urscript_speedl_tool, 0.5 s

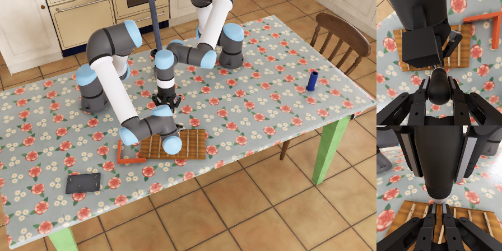R -108 1283 1189, -10 51 86, 99 0 12, 9. L -111 1196 1213, -1 100 -4, -100 0 8, 35. Camera 2151, -1 73 68, 100 1 0

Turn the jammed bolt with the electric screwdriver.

speedl(in_tool([0.002, -0.009, 0.000, -0.30, 0.00, 0.18]), a=5) # right
rq_move(255) # right
speedl(in_tool([0.000, 0.000, 0.000, 0.00, 0.00, 0.00]), a=5) # left
rq_move(179) # left
